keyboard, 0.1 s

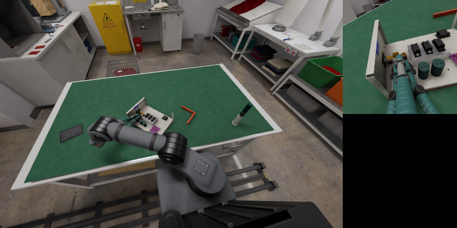R -261 703 506, 51 33 79, 82 -47 -33, 8. Base. Camera 770, 0 80 60, 100 0 0

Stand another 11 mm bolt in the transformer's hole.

> f1 x3
